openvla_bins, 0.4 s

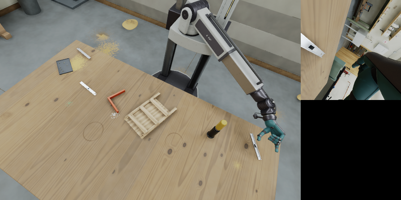R 645 245 880, -60 75 -27, 80 57 -19, 57, tips 15 -4 122, 16 98 120, 7 36 87, -9 31 79, -18 32 70. Base. Camera 943, 7 -54 -84

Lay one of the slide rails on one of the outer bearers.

129 128 140 156 224 130 94 128 138 128 128 119 130 128 128 128 128 128 128 128 128 128 128 128 128
